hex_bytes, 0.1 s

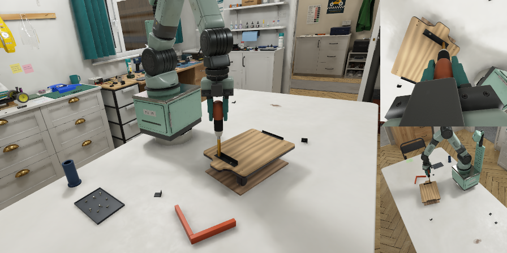R 68 279 683, -1 100 0, -99 0 15, 34. Camera 517, -3 41 91, 100 8 0

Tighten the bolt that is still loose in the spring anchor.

800800808800800800FEE
